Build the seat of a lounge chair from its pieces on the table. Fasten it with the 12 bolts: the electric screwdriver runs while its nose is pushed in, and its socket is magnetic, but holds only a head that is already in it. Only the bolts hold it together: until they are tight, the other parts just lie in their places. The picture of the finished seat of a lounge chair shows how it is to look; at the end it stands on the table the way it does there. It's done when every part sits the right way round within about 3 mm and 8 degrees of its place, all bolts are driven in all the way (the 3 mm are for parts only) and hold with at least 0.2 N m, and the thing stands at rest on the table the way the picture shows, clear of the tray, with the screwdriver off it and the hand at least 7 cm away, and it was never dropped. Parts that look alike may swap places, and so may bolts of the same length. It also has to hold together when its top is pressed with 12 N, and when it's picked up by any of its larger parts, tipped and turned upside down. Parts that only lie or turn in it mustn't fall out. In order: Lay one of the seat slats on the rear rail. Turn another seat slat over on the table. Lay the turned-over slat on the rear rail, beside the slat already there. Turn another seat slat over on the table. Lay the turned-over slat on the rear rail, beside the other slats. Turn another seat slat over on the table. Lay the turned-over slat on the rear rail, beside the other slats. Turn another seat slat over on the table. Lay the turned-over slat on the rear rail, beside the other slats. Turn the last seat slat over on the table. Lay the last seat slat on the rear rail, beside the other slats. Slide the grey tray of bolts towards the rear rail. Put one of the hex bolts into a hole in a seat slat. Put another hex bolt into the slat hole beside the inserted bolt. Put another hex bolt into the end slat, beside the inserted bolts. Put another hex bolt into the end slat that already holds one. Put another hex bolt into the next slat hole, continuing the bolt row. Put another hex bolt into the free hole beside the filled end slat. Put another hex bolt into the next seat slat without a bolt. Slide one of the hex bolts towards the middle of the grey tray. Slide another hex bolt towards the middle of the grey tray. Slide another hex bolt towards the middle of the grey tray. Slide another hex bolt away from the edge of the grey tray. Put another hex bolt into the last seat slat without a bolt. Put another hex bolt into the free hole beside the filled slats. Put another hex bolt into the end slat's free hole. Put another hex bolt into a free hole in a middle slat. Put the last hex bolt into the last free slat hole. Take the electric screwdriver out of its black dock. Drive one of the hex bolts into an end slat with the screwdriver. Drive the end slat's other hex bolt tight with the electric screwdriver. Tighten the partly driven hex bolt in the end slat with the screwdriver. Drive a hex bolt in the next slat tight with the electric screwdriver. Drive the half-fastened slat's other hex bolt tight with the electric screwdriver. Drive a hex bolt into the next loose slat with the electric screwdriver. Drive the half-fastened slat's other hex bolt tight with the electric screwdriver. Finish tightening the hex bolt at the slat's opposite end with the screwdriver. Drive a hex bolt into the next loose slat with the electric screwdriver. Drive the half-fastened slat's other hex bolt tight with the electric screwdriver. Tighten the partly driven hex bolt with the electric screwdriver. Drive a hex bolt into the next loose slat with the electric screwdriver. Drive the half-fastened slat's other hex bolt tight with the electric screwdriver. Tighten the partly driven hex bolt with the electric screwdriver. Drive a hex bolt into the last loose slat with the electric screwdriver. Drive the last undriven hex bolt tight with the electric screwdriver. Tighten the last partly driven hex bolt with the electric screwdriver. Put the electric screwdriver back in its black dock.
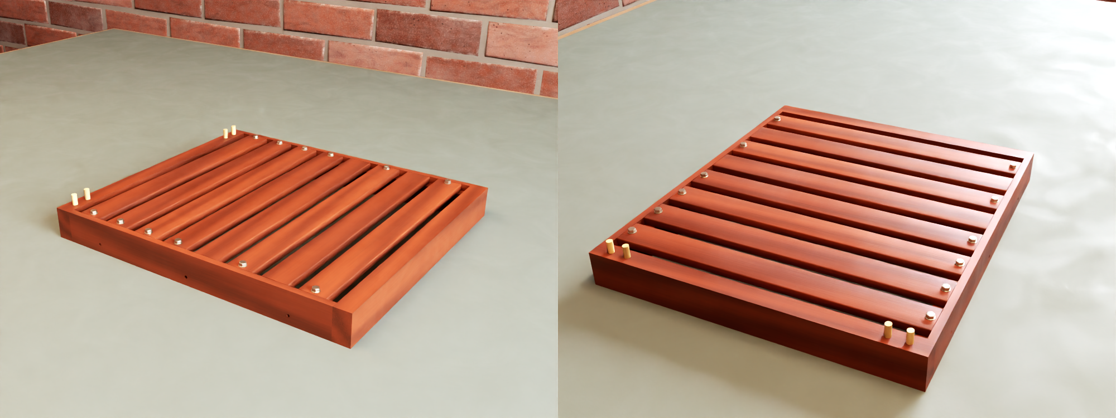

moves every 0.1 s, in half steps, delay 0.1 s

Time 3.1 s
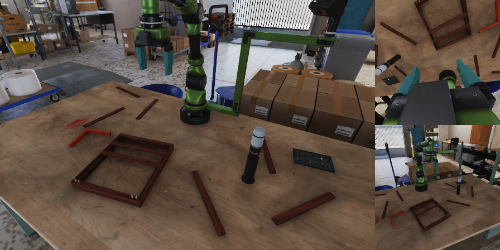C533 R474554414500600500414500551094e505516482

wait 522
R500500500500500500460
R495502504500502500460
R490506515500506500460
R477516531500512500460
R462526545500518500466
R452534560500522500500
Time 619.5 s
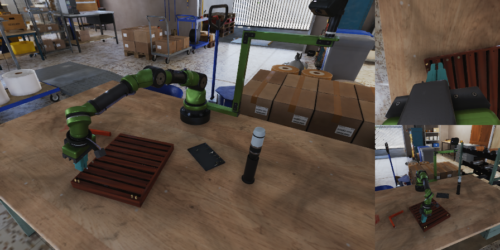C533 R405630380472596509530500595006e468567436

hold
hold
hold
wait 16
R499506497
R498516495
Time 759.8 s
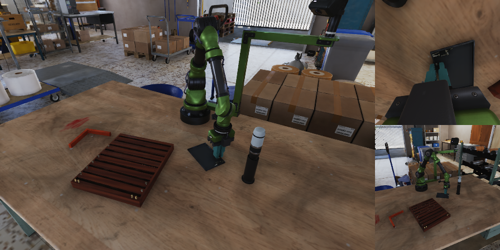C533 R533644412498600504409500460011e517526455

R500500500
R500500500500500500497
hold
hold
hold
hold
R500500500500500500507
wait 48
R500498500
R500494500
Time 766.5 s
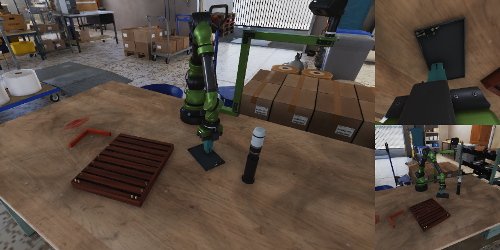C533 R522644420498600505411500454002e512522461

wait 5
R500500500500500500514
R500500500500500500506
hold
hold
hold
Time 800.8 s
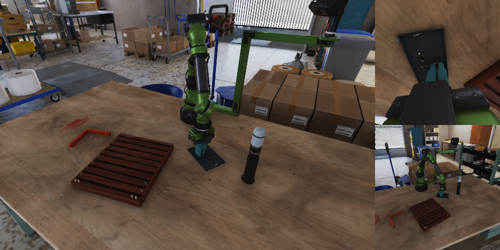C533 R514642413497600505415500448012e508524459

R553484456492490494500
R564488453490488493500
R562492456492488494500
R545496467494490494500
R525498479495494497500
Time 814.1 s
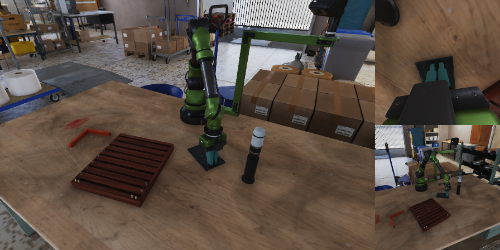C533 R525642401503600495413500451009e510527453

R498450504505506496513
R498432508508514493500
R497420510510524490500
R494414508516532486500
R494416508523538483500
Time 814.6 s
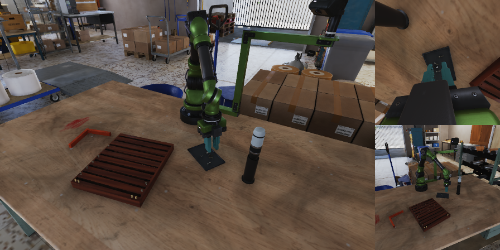C533 R524625403509600501407509464022e509522463

R493424510526544480500
R492438511530548482500
R492452511532548483500
R492468511534548482500
R489484512538548484500
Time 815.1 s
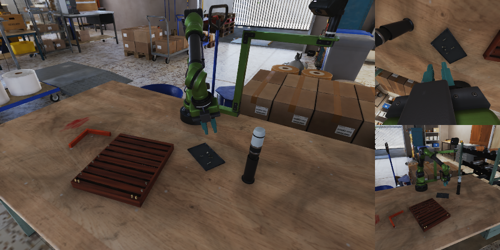C533 R522607406531593519405529511022e506520466

R489500512539546487500
R488514510541544488500
R488532510542542489500e483528452
R490548510542540489500
R493564510543536491500
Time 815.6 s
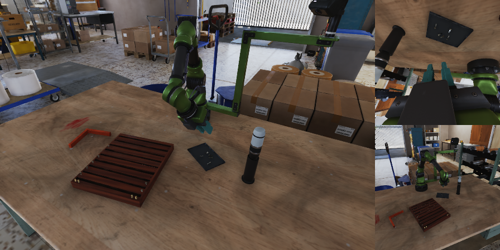C533 R519610409553577534424525561022e501526456

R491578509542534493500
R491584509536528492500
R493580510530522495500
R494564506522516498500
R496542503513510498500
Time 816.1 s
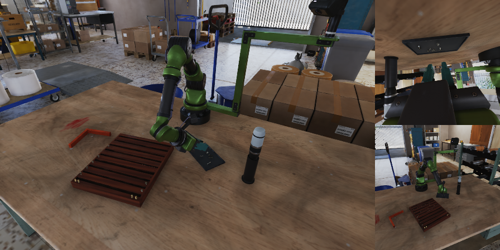C533 R517631411568560542446503584022e493540440

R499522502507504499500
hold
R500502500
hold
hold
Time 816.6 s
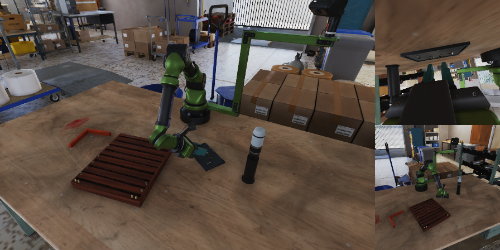C533 R517636411570557543448500585022e492545437

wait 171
R500496500
R500490500
R500482500499502502500
R500476500
R501472503501508507500
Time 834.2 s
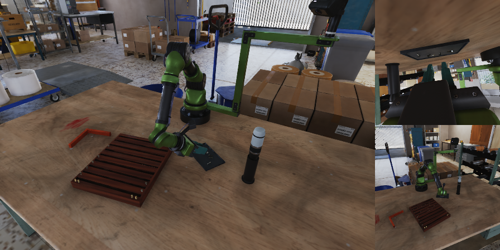C533 R517634411570558542449500586022e492544438

R502472505503514515500
R502476508503522524500
R501480512504530531500
R500488513504538534500
R499496515503542533500
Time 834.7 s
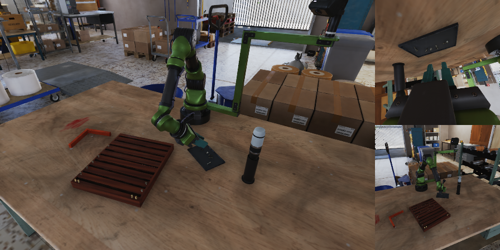C533 R517627413565569532465490593022e499532447

R499502515501544532500
R497506514500546530500
R497512514499548527500
R497518514496550525500
R498522512493550521500
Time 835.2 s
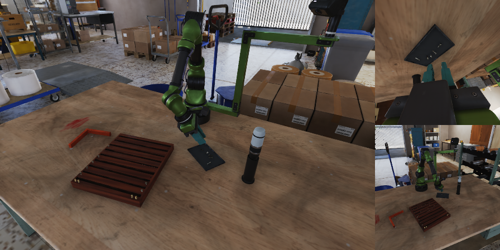C533 R517628417550586507512486598022e508522463

R498526512492550519500
R497528514492546516500
R495526513492538511500
R496522507494528508500
R498516504495518504500
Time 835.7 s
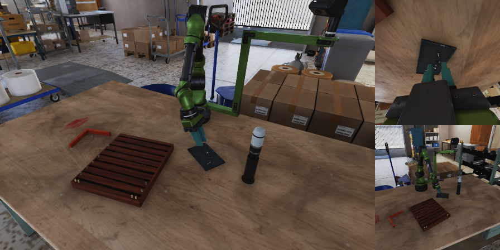C533 R516635421533592481555498584022e511517474

R499508502499508502500
hold
R500500500500500500500
hold
hold
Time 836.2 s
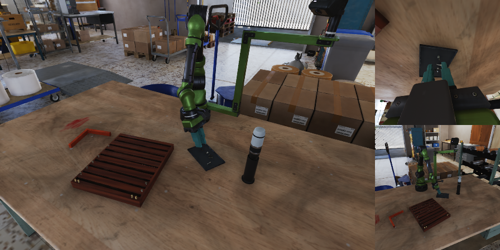C533 R516637421529593477562500578022e511517474

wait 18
R500500500500500500490
R502504501
R506508501
R506512501
R504514502500498500500
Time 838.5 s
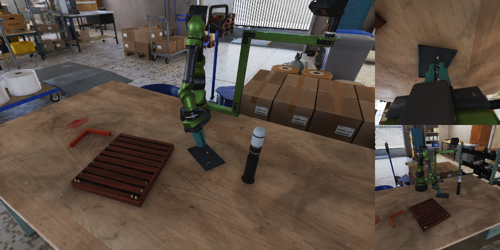C533 R517638421529593477562500578012e511518473

R501516503
R503518504
R503518504
R501514503
R499510502
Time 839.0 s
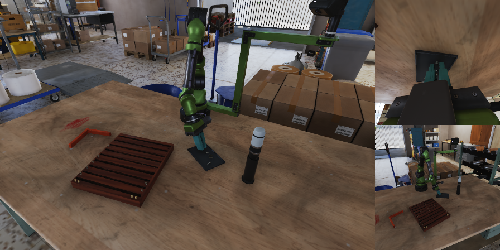C533 R517643422530593477561500579012e510519468

R500508500
R500508500
R500506500
R500506500500500500488
hold
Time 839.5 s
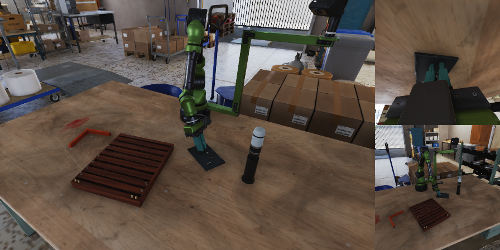C533 R517644422530593477561500579012e510520466

hold
hold
R500500500
hold
hold
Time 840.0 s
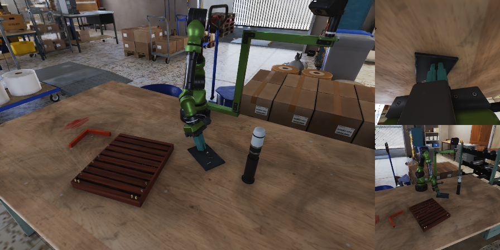C533 R517644422530593477561500579006e510520466

R500500500500500500514
hold
hold
hold
R499500497500500500495
hold
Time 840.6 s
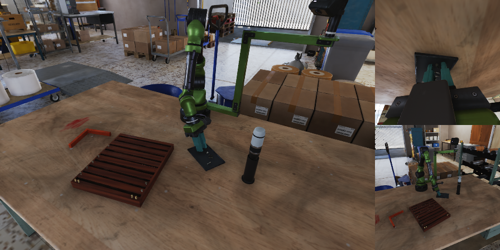C533 R517644422530593477561500579020e510520467

R500500500
hold
hold
hold
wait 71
R500498500500500500493
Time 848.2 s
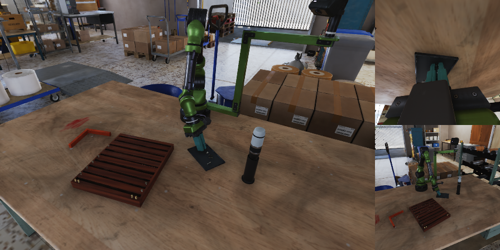C533 R517644422530593477561500579007e510520466

R500494500
R500490500500498500500
R499486497499492502500
R497486496501482503500
R498490495503466504500
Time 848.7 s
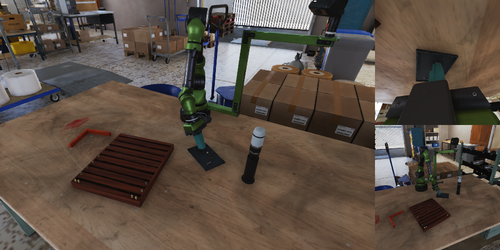C533 R517641422530593478557501582000e510519469

R499494493502452505500
R498498492502444505500
R498500492502440501500
R496500491503440499500
R495500493502442496500
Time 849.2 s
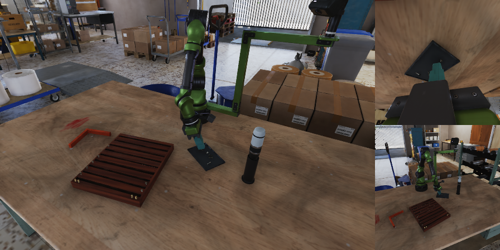C533 R516640420534594496511500599000e510521464

R496500495500444496500
R494504494500452496500
R496510495500468496500
R497514496500482496500
R499514497
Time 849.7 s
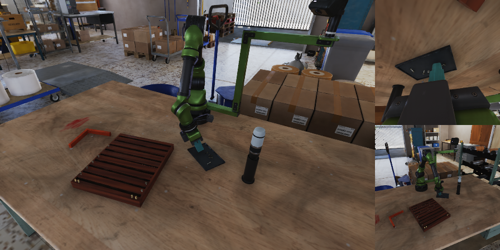C533 R515642419535593512469500595000e508525456

R500512500500498500500
hold
R502504501500500500514
R500502500500500500513
hold
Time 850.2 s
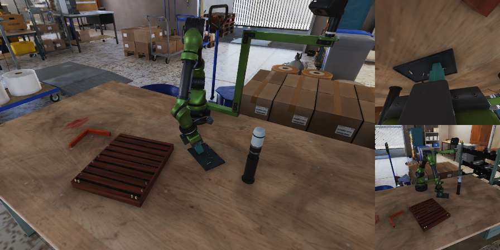C533 R515644419536593513467500594000e507527454

hold
hold
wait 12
R500498500
R501494498
R501488498501500494500
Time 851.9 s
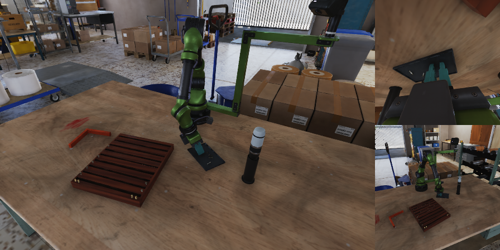C533 R515644419536593513467500594013e507527454

R501484498505500487509
R501482498510500478500
R500482496512500468500
R500484496515502460500
R500484496515502456500
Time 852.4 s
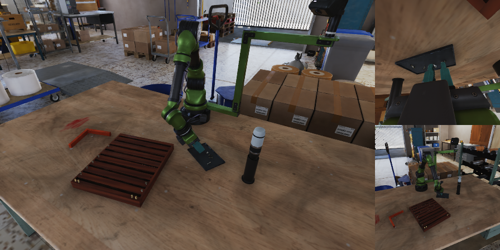C533 R515639418554582519467499594022e502529451

R500484496514500457500
R497488496512500465500
R496492498508502477500
R498494499504500484500
R500498500502500492500
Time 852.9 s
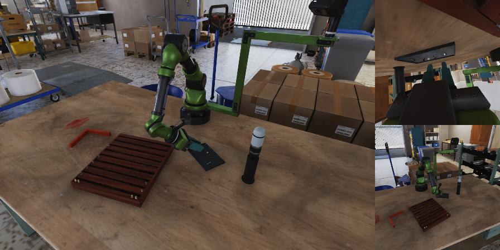C533 R514636417576559526468500595022e490538444

hold
hold
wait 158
R500496500
R502490501
R502482501499498502500
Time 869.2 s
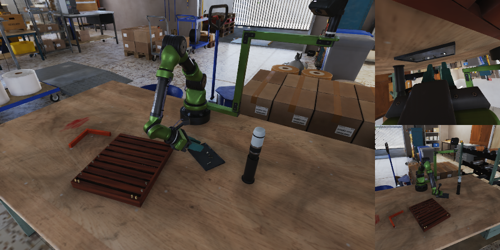C533 R514635417578557527468500595022e488539443

R501472498497498501500
R501456498492494502500
R500442500483486507500
R501434503475478509500
R501430503467470512500
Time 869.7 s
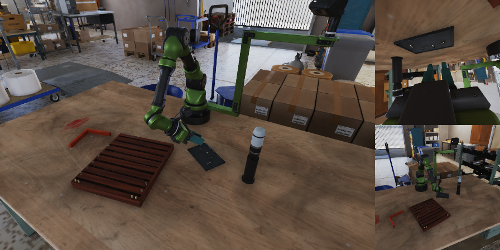C533 R514625417574562526462506592022e492532450

R504430502463464514500
R508434502462462516500
R508444502462460516500
R506454501464458517500
R504462500466456516500
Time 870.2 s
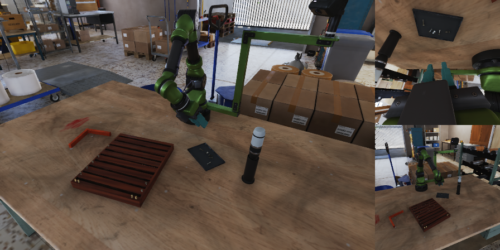C533 R516607418555580523432527568022e501520468

R501466498468454517500
R500470496472454519500
R500476496474452520500
R500480496476452519500
R502484496478452520500
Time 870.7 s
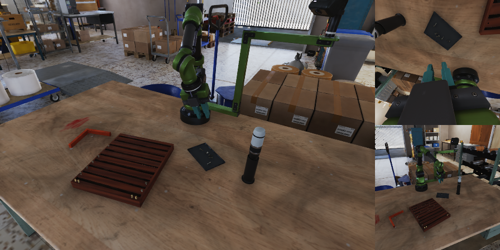C533 R516598417531594517406527522022e508516479

R503490495480450521500
R503494495482450522500
R501496494485450524500
R502500492487448525500
R503504490490448524500
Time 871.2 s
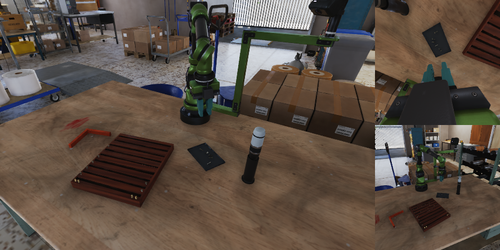C533 R517595415504600507404506472022e511515486

R502508492493450526500
R503512490494450528500
R504516488496450529500
R502520488498450529500
R500524487500450530500
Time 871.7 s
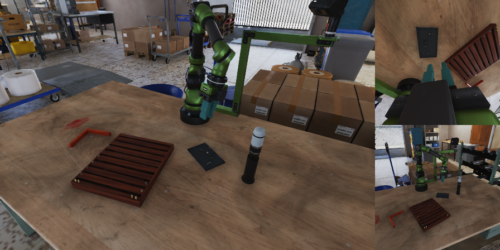C533 R517598413477597495431481430022e513515486

R500530487504452531500
R502536488505454532500
R505540487507454533500
R507542488508456536500
R508546486510456537500
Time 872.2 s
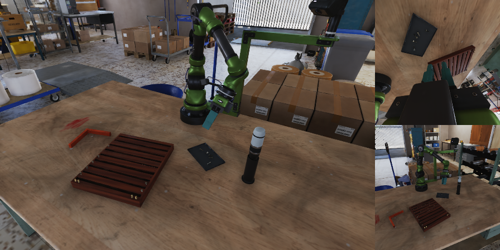C533 R518607409454587483478470407022e515516478

R507552483514458537500
R507560483516460538500
R508568486515462540500
R508570489514466537500
R507566490514472533500
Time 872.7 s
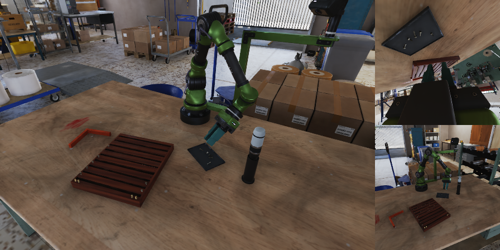C533 R520622405434569471526484405022e522524458

R506552494510478524500
R505536496506486514500
R501520498504492509500
R500508500
hold
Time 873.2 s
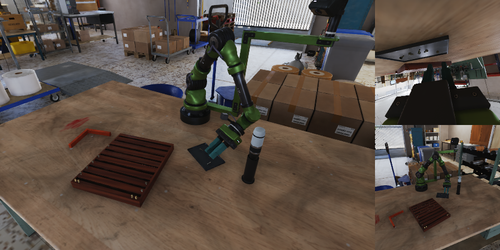C533 R522635403427557463545500410022e531535446

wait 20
R500500500500500500489
R501502498
R501506494
R501512494
R501516494
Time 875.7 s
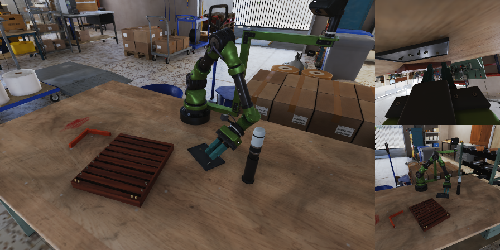C533 R522636402427557463545500411022e532536446

R503518495
R503518495500498500500
R502516496
R501512498
R500510500
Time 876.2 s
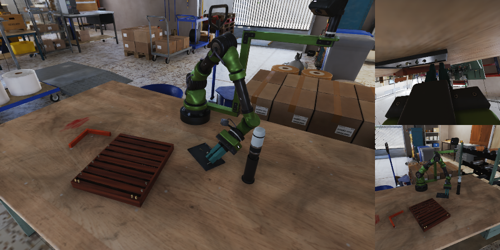C533 R522640401427557463545500411011e533539443

R500508500
R500506500
hold
R500502500
R500502500501500498489
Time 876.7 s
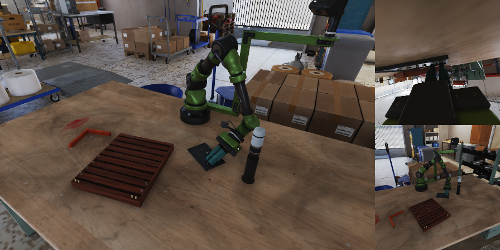C533 R522642401427557463545500411011e534540441

hold
R500502500500500500500
hold
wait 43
R500500500
R500494500
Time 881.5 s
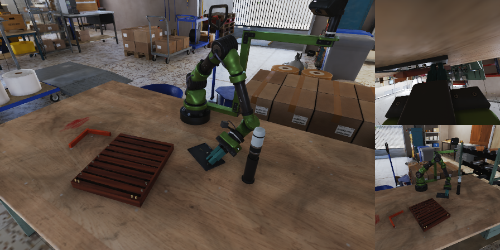C533 R522642401427557463545500411006e534540441

R497486501
R496476500501502498500
R488468496500506496500
R472462494498512490500
R453462495498520483500
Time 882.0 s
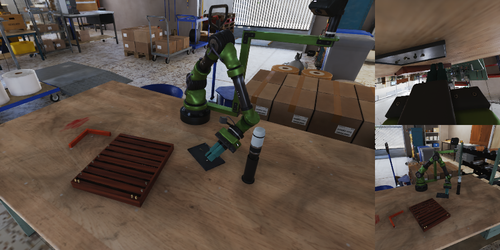C533 R520636400428560465542499409006e531536444

R434466496497528476500
R418470497495534470500
R410476499495538468500
R404482501493540467500
R403484503492540468500
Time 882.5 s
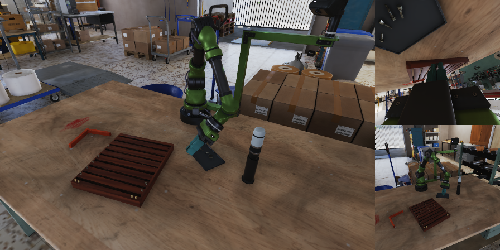C533 R499628400438577483511488401006e514526454

R403486507490540468500
R403488516489542469500
R404490523489542469500
R404492528486542470500
R408494532486542470500
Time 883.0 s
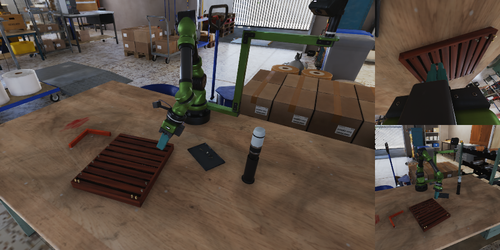C533 R471625404460592495467481407006e500522465

R415498536486542472500
R417502540486542472500
R416504543486542472500
R415504548483542473500
R421506555482542474500
